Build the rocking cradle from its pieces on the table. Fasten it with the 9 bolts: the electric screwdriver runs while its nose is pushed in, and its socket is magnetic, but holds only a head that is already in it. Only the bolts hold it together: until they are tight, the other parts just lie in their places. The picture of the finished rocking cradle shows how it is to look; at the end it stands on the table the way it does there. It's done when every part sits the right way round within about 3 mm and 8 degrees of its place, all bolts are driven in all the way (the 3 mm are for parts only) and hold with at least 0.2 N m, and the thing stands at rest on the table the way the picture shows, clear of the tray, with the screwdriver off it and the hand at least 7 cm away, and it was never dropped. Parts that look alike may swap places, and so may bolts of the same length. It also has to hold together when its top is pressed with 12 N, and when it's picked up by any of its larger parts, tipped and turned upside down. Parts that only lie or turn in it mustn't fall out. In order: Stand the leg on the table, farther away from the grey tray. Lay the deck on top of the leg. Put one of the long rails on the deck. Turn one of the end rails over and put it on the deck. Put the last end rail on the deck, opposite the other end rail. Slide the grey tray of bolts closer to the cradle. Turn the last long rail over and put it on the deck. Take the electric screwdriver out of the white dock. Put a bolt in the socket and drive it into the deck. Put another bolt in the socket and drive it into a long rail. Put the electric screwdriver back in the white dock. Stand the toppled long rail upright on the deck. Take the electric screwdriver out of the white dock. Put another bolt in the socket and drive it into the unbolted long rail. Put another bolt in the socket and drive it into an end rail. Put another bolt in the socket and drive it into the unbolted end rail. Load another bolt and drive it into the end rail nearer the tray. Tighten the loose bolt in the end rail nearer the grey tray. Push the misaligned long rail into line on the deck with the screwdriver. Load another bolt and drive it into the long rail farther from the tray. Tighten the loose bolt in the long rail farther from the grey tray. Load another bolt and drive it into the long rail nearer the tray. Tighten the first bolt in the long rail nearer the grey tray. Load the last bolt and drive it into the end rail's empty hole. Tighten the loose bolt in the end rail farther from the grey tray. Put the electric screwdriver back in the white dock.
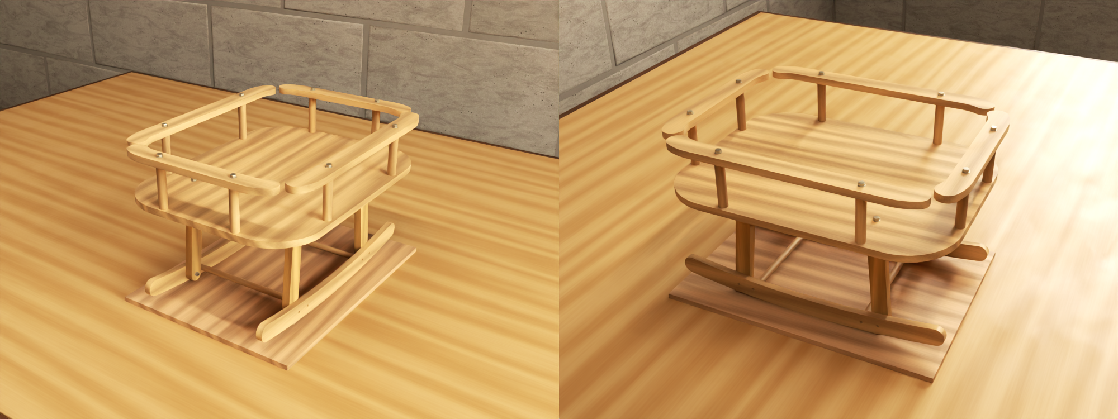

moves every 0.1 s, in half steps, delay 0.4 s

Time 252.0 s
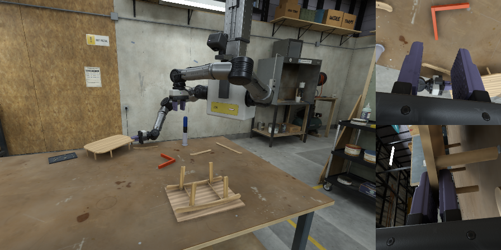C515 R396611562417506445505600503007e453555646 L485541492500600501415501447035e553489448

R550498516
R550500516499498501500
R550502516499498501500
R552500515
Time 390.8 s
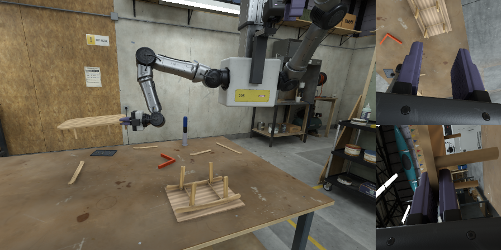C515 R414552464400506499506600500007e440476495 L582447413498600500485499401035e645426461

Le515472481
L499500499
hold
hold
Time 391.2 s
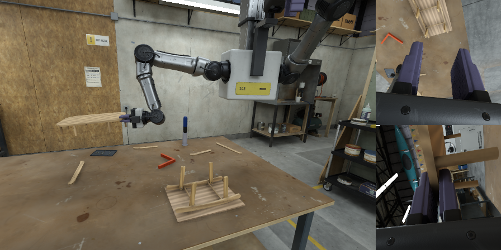C515 R414549464400506499506600500007e439473494 L582444413499600500485500401035e647419459

hold
R499496499
R500496497 B500500499
R500496494 B501500498
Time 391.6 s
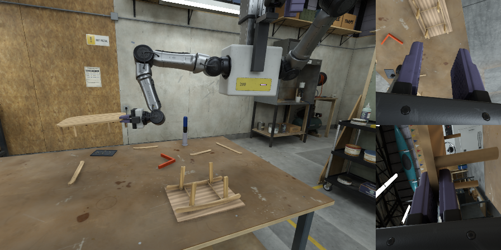C515 R414549465400506499506600500007e438473494 L582444413500600501485501401035e649415456

R502498493500498503500 B501500497
R502498490 B501500496
R503498492501498504500 B501500495
R502496490501498504500 B501501494
R503496486 B502501493
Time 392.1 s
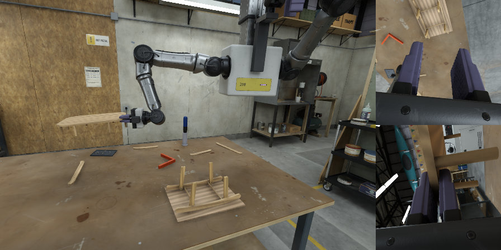C515 R414549464400506499506600500007e438473494 L581444413500600501485501401035e649415456

R506498486500496503500 B502500492
R504496483 B502500491
R505498482501496504500 B502501491
R506498480501496504500 B502501490
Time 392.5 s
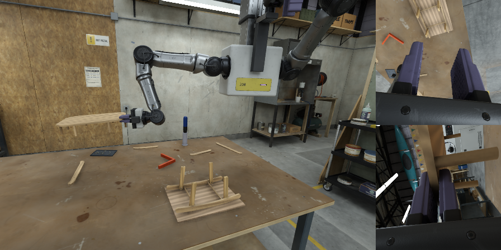C515 R413549464400506499506600500007e438474496 L580444412499600501483501401035e648415455

R508498479500496503500 B503500489
R505496476500496503500 B503500488
R505498473501494504500 B503501487
R511500474501494504500 B503502486
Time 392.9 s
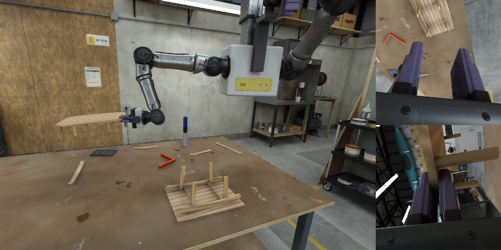C515 R413549465400506499506600500007e437475499 L577444412500600501481501402035e646415452

R511498474500494503500 B504501485
R508496471500494503500 B504501485
R506496468500494503500 B504502484
R513500469500494503500 B504501483
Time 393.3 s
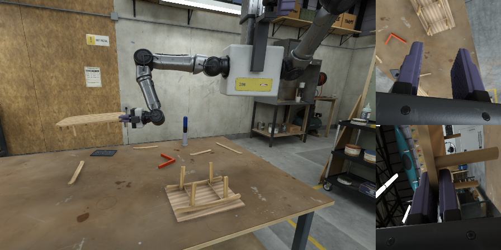C515 R413549464400506498506600500007e436478503 L574444411500600501477501403035e644415449

R511498468501494504500 B504501483
R506494465501494504500 B504502482
R513498464500492503500 B505502481
R513498464500492503500 B505502481
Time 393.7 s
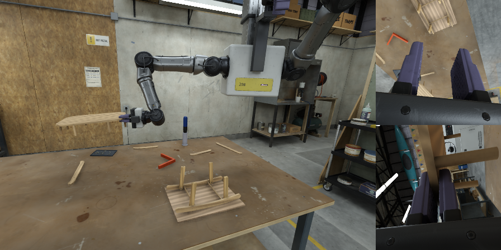C515 R413549464400506499506600500007e436481508 L569444410500600501473501404035e641415445

R509498462501492504500 B505502480
R510498461501492504500 B505502480
R512498459500492503500 B505502479
R513498458500492503500 B505503478
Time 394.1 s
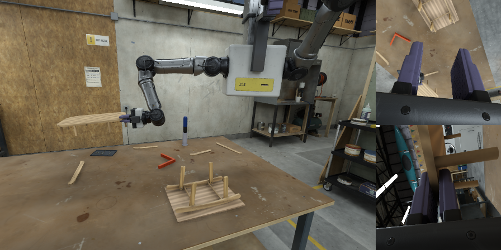C515 R413549465400506499506600500007e436485514 L565444410500600501468501405035e638415440

R512498459500492503500 B505503478
R513498458500492503500 B505502478
R510496455501492504500 B506503477
R510498455501490504500 B506504476
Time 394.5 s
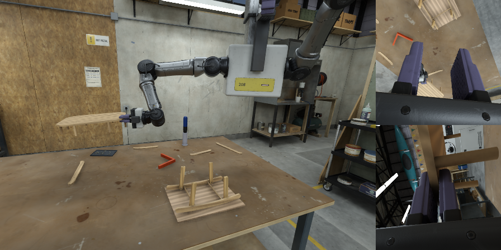C515 R413549465400506499506600500007e437490520 L558444409500600501462501407035e633415435

R515500454500490503500 B506503476
R512498454500490503500 B505503476
R508496455501492504500 B505504476
R513498455501492504500 B506504476
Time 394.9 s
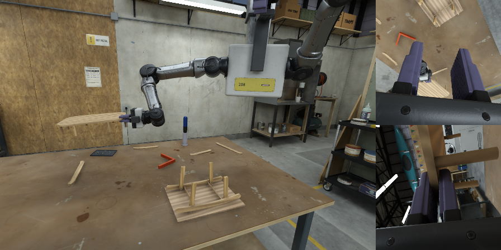C515 R413549465400506499506600500007e439495526 L551444409500600501456501410035e629415430

R515498451500490503500 B506504475
R511496449500490503500 B506504475
R510498452500490503500 B506504475
R510498452500490503500 B505504475
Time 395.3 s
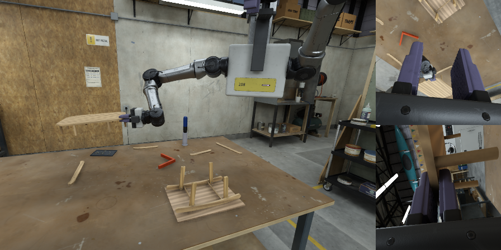C515 R413548465400506499506600500007e442502532 L546443410500600501450500413035e623415425

R512498451501490504500 B505504474
R510498452501490504500 B505505474
R509498451500490503500 B505505474
R511498449500490503500 B506505475
